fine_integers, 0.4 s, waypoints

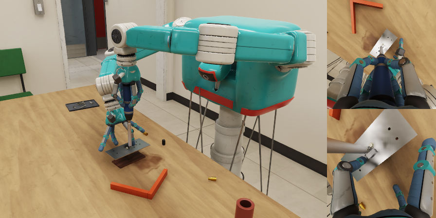R 462 -72 796, -8 34 -94, 21 -91 -35, 87, tips 0 -51 123, 96 0 109, 0 49 123, -96 0 109. L 468 -11 971, 0 0 -100, 100 -1 0, 23, tips 0 17 121, 18 0 122, 0 -20 122, -19 0 122. Base. Camera 860 783 1315, -51 -77 -38, -83 55 1
46187,-7200,79647,-27685,-3093,589,8679,0,-5072,12287,9588,0,10892,0,4947,12295,-9579,0,10889,46849,-1058,97092,22285,22088,10,2332,0,1720,12144,1835,0,12164,0,-1952,12183,-1877,0,12179,0,0,0

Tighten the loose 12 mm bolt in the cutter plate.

46142,-7191,79306,-27820,-3079,593,8555,0,-4920,12309,9562,0,10908,0,4983,12295,-9522,0,10921,46841,-957,98614,22318,22119,-6,841,-50,-995,10193,-1953,0,8956,0,1931,8880,1938,0,8966,23,-4,6
